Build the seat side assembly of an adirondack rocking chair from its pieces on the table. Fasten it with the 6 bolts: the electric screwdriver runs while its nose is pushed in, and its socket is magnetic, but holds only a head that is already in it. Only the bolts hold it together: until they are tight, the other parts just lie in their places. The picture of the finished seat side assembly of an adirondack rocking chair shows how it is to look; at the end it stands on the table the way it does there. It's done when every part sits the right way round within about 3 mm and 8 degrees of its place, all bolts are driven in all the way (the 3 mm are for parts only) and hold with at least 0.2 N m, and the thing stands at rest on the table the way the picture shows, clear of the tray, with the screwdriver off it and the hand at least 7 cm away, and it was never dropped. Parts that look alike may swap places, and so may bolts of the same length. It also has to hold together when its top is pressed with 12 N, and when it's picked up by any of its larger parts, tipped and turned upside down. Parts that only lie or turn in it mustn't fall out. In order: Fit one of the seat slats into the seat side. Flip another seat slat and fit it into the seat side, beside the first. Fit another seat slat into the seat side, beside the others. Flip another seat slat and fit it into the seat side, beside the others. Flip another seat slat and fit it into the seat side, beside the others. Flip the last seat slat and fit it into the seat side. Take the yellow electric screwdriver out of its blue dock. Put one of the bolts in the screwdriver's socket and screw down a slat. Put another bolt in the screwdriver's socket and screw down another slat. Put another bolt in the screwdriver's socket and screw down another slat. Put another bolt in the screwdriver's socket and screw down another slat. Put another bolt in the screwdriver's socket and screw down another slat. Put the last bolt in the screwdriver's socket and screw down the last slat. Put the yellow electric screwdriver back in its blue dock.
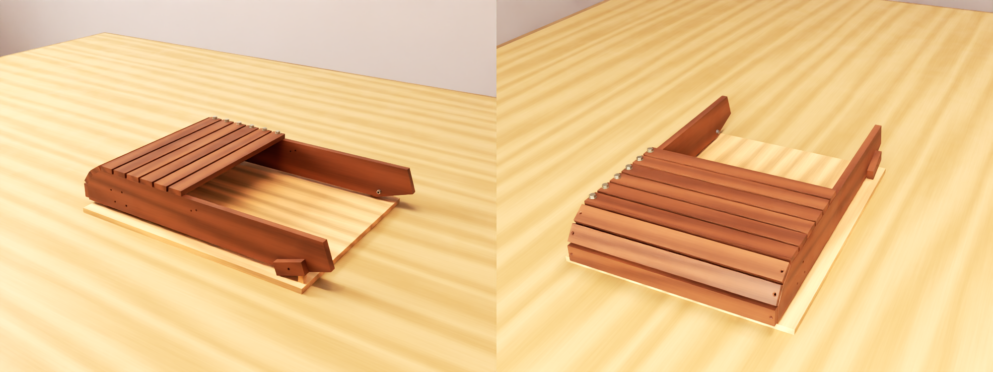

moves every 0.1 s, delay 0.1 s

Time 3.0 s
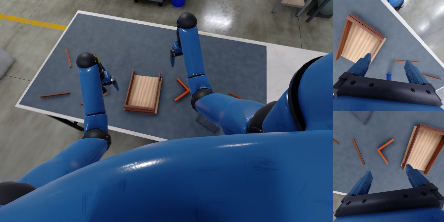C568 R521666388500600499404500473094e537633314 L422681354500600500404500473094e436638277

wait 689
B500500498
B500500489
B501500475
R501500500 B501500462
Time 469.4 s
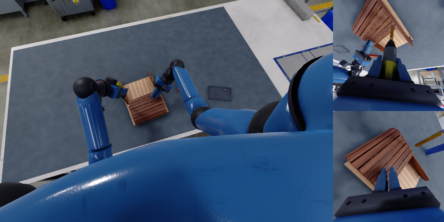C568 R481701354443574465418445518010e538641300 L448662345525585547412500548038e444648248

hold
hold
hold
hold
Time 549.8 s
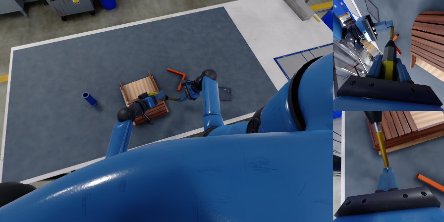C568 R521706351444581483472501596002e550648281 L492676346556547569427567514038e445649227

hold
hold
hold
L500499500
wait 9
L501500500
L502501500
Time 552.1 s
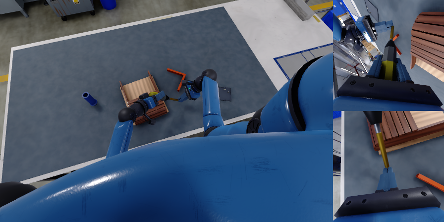C568 R521706351444581483472500596002e550648281 L493676346555547569426566514038e445649227

L501500500
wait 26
R499499499500500500514
R499499499500500500509
hold
hold
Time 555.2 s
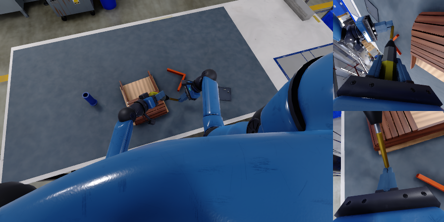C568 R521706351445582483472500596006e550648281 L493676346555547569426566514038e445649227

R500500500 L500498499
R501500500 L499497499
R503500501 L497496499
R506501502 L495494498
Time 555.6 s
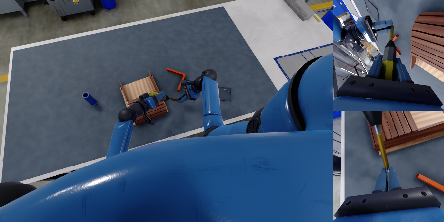C568 R521706351444581483472500596011e550648281 L493676346555547569426566514038e445649227

R506501502501499501500 L492491497500501500500
R501499501503494502500 L487486496501502503500
R492497499506488503500 L482483495501503507500
R478493497509481505500 L475481494502506512500
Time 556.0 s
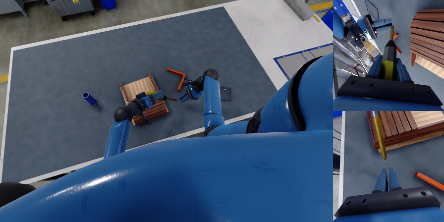C568 R522706351444581483468498595011e551647282 L489672345555548568425564515038e445649226

R466490495513475507500 L469479493502510518500
R459488494515471509500 L464480492502512522500
R455487493516469511500 L460481492501512525500
R455486493516468511500 L460485491499512526500
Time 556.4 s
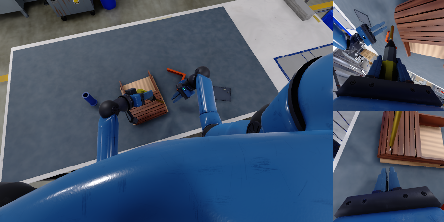C568 R509702350443579476438477575011e548647284 L476664341550561562414543528038e446649228

R457487493515469511500 L461489491498512525500
R462491494513474511500 L464494492497511521500
R469495495510479509500 L468499492496508518500
R481502496507486506500 L476503494496506514500
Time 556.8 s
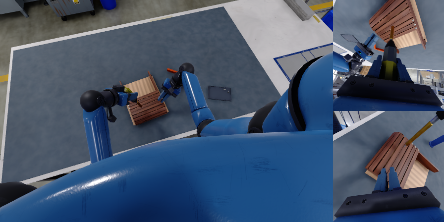C568 R490697347443575468418452532011e543646288 L459660337535578552410511543038e446649236

R491505498504493504500 L485504496497504509500
R497506499 L493504498
R499504500500500500500 L499503499
R500502500
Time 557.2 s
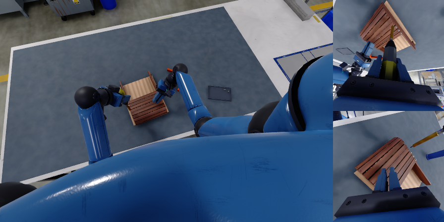C568 R484699346443574465418445517011e542645290 L452662335526585546412500548038e446649238

L500500500
hold
hold
hold
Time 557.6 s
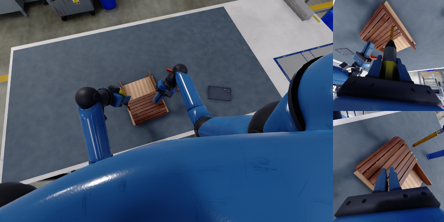C568 R484700346443574465418446518011e541645291 L452662336526585546412500548038e446649238

hold
hold
hold
hold
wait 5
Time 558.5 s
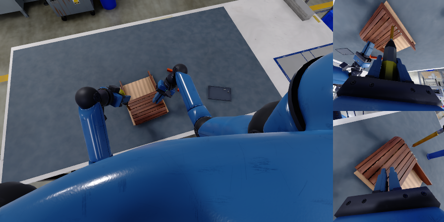C568 R484700346443574465418446518011e541645291 L452662336526585546412500548038e446649238

hold
hold
hold
hold
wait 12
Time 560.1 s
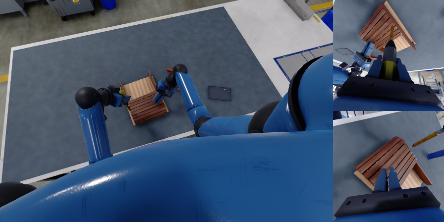C568 R484700346443574465418446518011e541645291 L452662336526585546412500548038e446649238

hold
hold
hold
hold
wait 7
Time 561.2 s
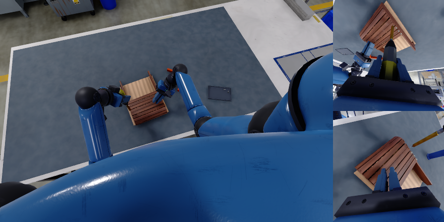C568 R484700346443574465418446518011e541645291 L452662336526585546412500548038e446649238

hold
hold
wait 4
L500500500
L499502500
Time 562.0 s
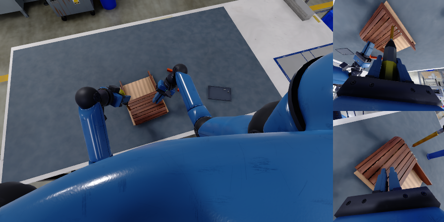C568 R484700346443574465418446518011e541645291 L452662336526585546412500548038e446649238

L499504500
L500503500
L500502499
L500501499
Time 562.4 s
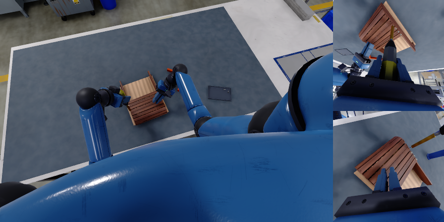C568 R484700346443574465418446518011e541645291 L451664336526585546412500548038e446649238

hold
L500500500
hold
hold
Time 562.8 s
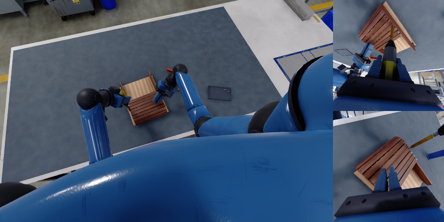C568 R484700346443574465418446518011e541645291 L451665336526585547412500548038e446649237

L500499500
hold
L500499499
hold
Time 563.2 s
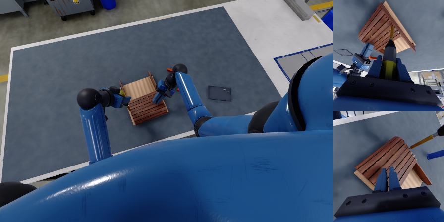C568 R484700346443574465418446518011e541645291 L451665336526585546412500548038e446649237

L500500498
hold
L501499499
L502499500
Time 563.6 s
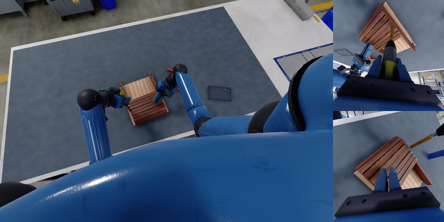C568 R484700346443574465418446518011e541645291 L451666336526585547412500548038e446649236

L501499501
L500499501
L499499500
L499500499
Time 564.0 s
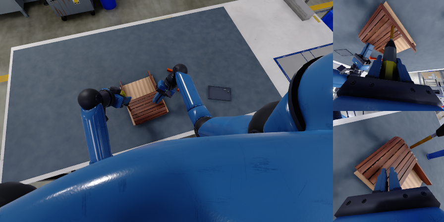C568 R484700346443574465418446518011e541645291 L452666336526585546412500548038e446649237

hold
hold
hold
hold
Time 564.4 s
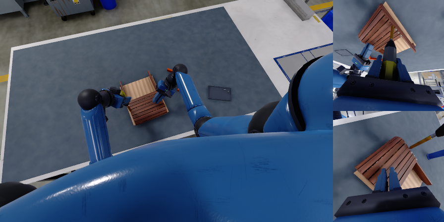C568 R484700346443574465418446518011e541645291 L451666336526585546412500548038e446649237

hold
hold
hold
hold
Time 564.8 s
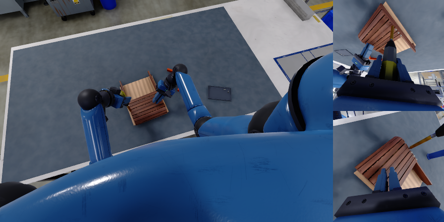C568 R484700346443574465418446518011e541645291 L451666336526585546412500548038e446649237

hold
hold
hold
hold
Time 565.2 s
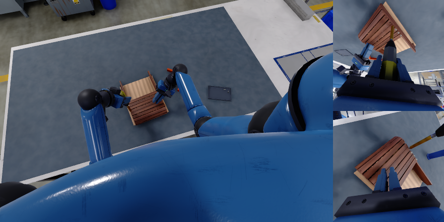C568 R484700346443574465418446518011e541645291 L451666336526585546412500548038e446649237

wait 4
L500499500
L500500500
L499500501
hold
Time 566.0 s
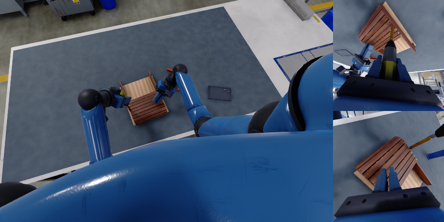C568 R484700346443574465418446518011e541645291 L451666336526585546412500548038e446649237

L499499499
hold
L500499498
L501499498
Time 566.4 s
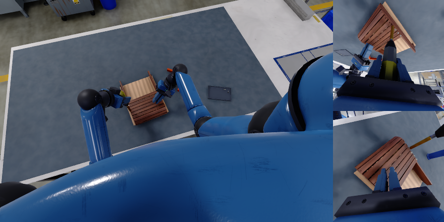C568 R484700346443574465418446518011e541645291 L451667336526585547412500548038e446649237

hold
L502499500
hold
L501499501
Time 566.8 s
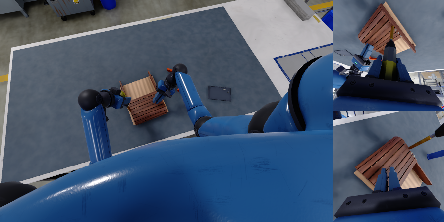C568 R484700346443574465418446518011e541645291 L452667336526585546412500548038e446649236

L500499501
L499499501
L498499500
hold
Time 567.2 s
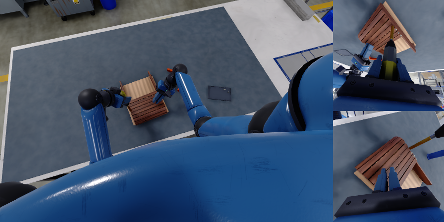C568 R484700346443574465418446518011e541645291 L451667336526585546412500548038e446649237

L499499498
L500499498
hold
L501499499
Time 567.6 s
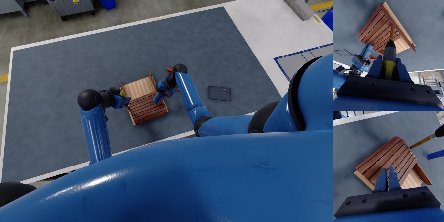C568 R484700346443574465418446518011e541645291 L451667336526585547412500548038e446649236

hold
L501499500
hold
L500499501
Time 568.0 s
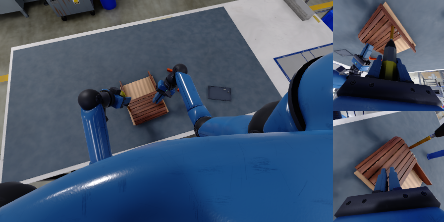C568 R484700346443574465418446518011e541645291 L451667336526585546412500548038e446649236

hold
hold
L500498499
hold
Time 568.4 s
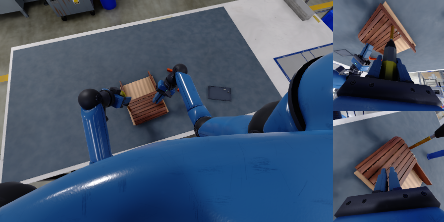C568 R484700346443574465418446518011e541645291 L451667336526585546412500548038e446649237

hold
hold
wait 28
R500501499 L500500499
R500502499 L500501499
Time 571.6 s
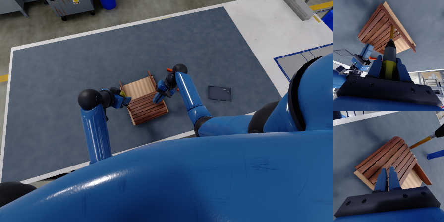C568 R484700346443574465418446518011e541645291 L451667336526585546412500548038e446649237

R501503499 L500501499
R500503500 L500502500
R500503500 L500502500
R500502501
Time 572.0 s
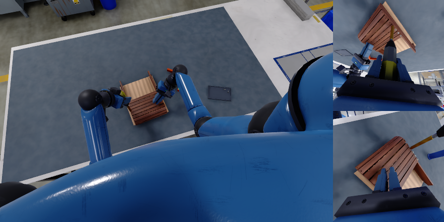C568 R484701346443574465418445518011e541645291 L451667336526585547412500548038e446649236

R500502501
R500502500
L500501500
hold
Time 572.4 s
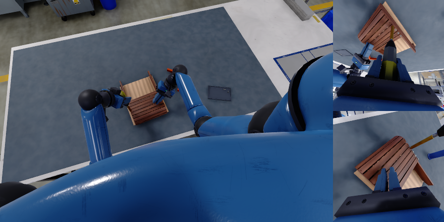C569 R483704342443574465418445518010e540648287 L450670332526584547412500548038e444652233

hold
R500503500
hold
L500502500
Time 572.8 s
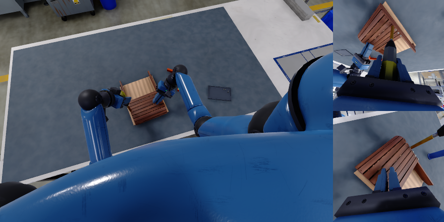C568 R484701346443574465418445517010e541645291 L451667336526584547412500548038e446649237

hold
hold
hold
hold
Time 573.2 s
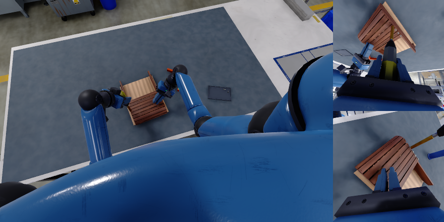C569 R483704342443574465418445518010e540647287 L450670332526584547412500548038e444652232

R500502500
hold
hold
hold
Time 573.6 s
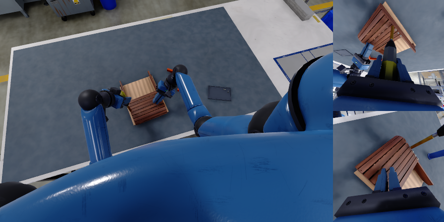C569 R483704342443574465418445518010e540647287 L450670332526584547413500548038e444652232

hold
hold
hold
hold
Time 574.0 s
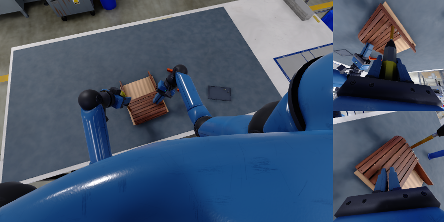C569 R483704342443574465418445518010e540647287 L450670332526584547413500548038e444652232

hold
hold
hold
hold
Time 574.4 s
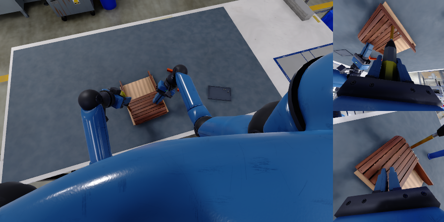C569 R483704342443574465418445518010e540647287 L450670332526584547413500548038e444652232

hold
hold
hold
hold
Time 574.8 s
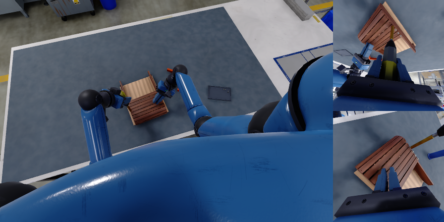C569 R483704342443574465418445518010e540647287 L450670332526584547413500548038e444652232

hold
L500502500
hold
hold
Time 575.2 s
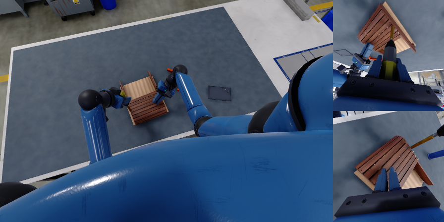C569 R483704342443574465418445518010e540647287 L450670332526584547412500548038e444652232

L500503500
hold
hold
hold
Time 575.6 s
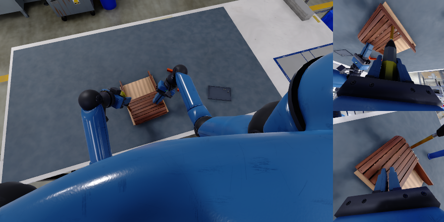C569 R483704342443574465418445518010e540647287 L450670332526584547412500548038e444652232

hold
hold
hold
hold
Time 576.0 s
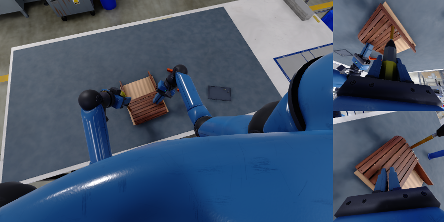C569 R483704342443574465418445518010e540647287 L450670332526584547412500548038e444652232

L500503500
hold
hold
hold
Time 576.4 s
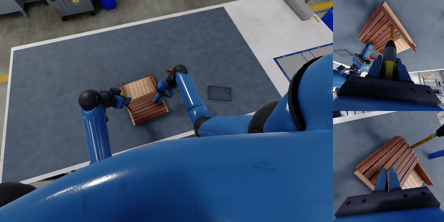C569 R483704342443574465418445518010e540647287 L450670332526584547412500548038e444652232

hold
hold
hold
L500503500
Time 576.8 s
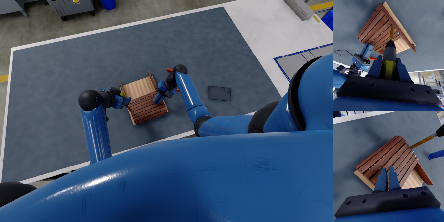C569 R483704342443574465418445518010e540647287 L450670332526584547412500548038e444652232

hold
hold
hold
hold
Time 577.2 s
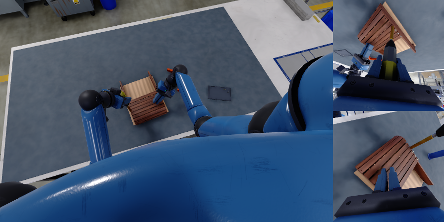C569 R483704342443574465418445518010e540647287 L450670332526584547412500548038e444652232

hold
hold
hold
L500503500
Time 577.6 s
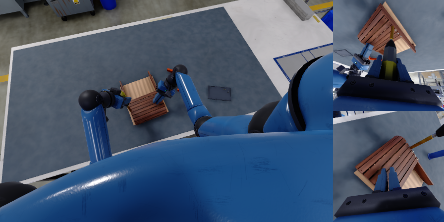C569 R483704342443574465418445518010e540647287 L450670332526584547412500548038e444652232

hold
hold
hold
L500503500
